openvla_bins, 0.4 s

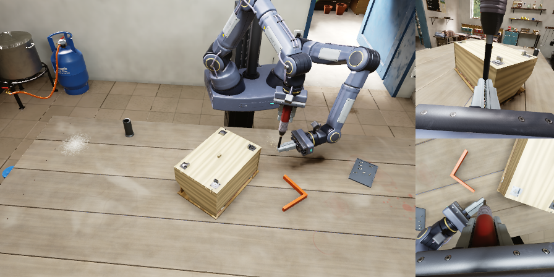R 294 -79 1150, -1 73 68, -97 -18 18, 32. L 303 42 1263, -96 28 -9, -26 -65 71, 2. Base. Camera 1033, 1 -74 -67

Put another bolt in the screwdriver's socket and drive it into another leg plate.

128 125 125 128 128 128 50 128 128 128 128 128 128 1 128 128 128
